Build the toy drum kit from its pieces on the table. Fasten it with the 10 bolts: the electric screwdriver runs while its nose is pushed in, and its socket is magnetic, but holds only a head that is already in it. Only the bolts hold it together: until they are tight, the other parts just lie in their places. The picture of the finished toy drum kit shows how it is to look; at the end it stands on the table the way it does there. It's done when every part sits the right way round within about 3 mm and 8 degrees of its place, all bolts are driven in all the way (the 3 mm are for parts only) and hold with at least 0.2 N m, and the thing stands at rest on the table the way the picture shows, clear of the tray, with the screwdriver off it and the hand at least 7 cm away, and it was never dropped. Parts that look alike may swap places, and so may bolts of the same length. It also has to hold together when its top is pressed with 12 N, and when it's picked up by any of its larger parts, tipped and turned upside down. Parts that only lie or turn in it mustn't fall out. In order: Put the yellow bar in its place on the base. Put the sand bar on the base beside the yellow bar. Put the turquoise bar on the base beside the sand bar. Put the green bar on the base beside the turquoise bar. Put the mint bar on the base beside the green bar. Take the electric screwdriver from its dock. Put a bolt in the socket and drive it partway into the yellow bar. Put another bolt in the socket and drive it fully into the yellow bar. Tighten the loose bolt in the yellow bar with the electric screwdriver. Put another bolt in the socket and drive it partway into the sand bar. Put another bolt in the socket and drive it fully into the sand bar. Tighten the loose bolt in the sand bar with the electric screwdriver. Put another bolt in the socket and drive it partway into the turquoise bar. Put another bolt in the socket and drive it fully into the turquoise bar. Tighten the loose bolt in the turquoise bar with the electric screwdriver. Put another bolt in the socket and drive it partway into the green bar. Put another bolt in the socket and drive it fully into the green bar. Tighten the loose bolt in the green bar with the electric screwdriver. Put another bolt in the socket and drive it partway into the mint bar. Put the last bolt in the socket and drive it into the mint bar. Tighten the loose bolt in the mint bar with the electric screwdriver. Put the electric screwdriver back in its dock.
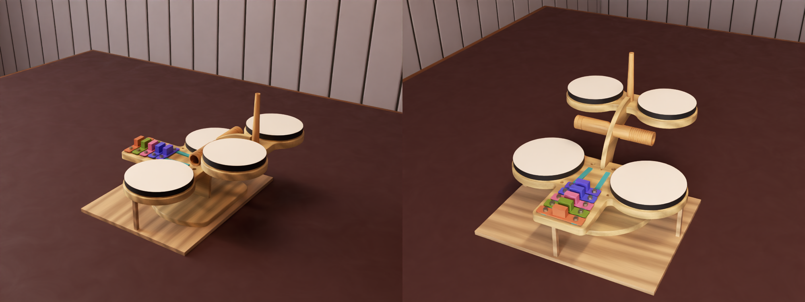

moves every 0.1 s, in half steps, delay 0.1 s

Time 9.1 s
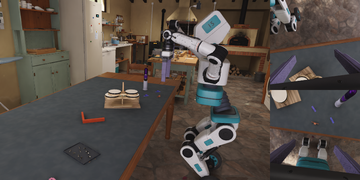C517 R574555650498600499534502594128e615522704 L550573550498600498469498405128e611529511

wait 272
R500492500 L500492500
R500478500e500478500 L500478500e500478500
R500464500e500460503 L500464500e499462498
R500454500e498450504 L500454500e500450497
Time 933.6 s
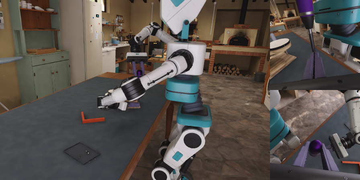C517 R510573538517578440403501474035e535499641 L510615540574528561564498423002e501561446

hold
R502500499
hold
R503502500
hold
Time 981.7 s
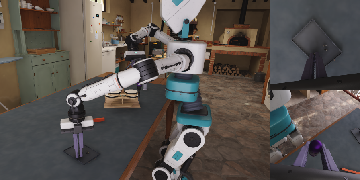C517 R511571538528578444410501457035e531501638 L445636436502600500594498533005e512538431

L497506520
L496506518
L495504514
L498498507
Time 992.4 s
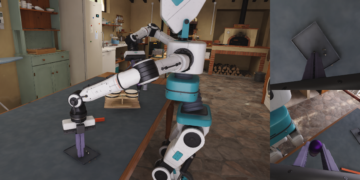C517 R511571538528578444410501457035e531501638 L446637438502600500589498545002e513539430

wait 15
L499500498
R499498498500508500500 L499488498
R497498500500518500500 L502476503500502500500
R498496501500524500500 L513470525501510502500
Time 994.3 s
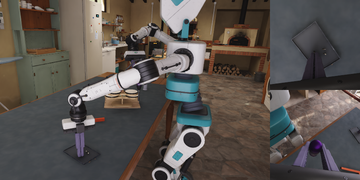C517 R511571538524578443407501463035e533499639 L446635438503600500589498545002e514538430

R497496500500528500500 L526472548501518502500
R497498500500530500500 L538480571503528500500
R497498500500530500500 L546488586504534499500e519492489
R497498500500526500500e528470497 L551492592507536500500
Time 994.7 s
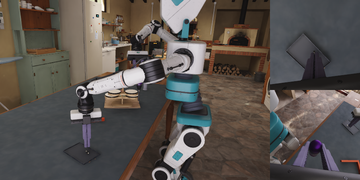C517 R510571538511578438401501484035e538493641 L454630452502600501596498526002e519536426

R498498501500520500500 L552492594510534500500e516498491
Re513492498 L553490592513534500500
L552488594517536500500e508494497
Re500506500 L555492594522536496500
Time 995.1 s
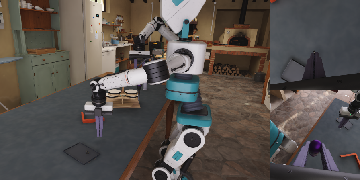C517 R510571538505578438400501493035e541490640 L465629472502600509600498500002e522537424

L554490597526536495500e500496500
Re503506500 L556492596530536493500
L557488597536536491500e489496506
Re503504500 L560488598539536486500
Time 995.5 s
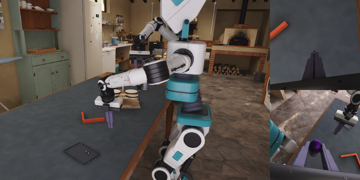C517 R510571538506578438400502493035e541490640 L477627492512595529596497472002e521537425

L558484599543534484500e472498516
Re501504502 L563482598548534477500
L561478596550534470500e449510535
L563480595553534464500
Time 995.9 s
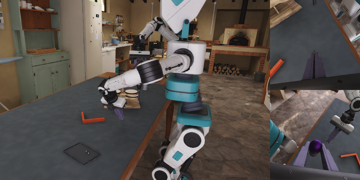C517 R510571538506578438400501493035e541490640 L491623513537577552584496446002e513539430

L559478593553534461500
L559478586554532458500e440572570
R500498500 L553474575546526458500e457588566
L544478557532516469500
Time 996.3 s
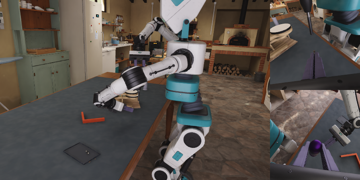C517 R510571538506578438400501493035e541490640 L503618532569538561567496426002e500553444

L537482540518508484500e497544520
L529486529
L521492519
L509496508500500500500e505506496
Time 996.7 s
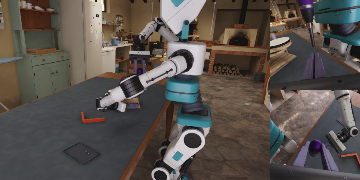C517 R510571538506578438400501493035e541490640 L509616538574527561564497424002e500559447

L503498500
hold
hold
hold
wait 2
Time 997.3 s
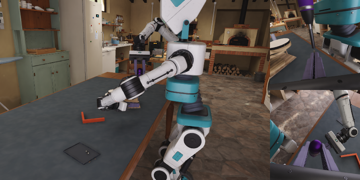C517 R510571538505578438400501493035e541490640 L509615539574527561564497423002e500559446

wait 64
R500502500
R500504500
R500508500
R498508501
R500506500
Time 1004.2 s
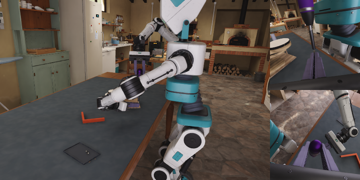C517 R510572537505578438400501493035e541491640 L509615539574527561564497423002e500559446

R501504502
R501504502
hold
R499500498500502500500
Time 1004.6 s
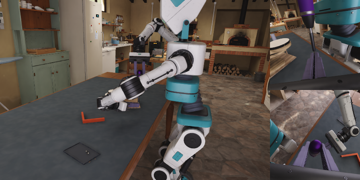C517 R510573538505578438400501493035e540491640 L509615539574527561564497423002e500559446

hold
R502498499500504500500
R504498502
R502498503500498500500
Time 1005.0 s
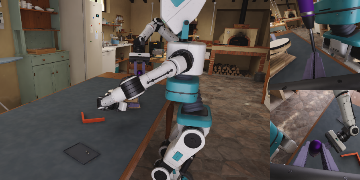C517 R510573537504578438400501495035e541490639 L509615539574527561564497423002e500559446

R500498503500494500500
R497500500500492500500
R499500498500492500500
R500500497500498500500
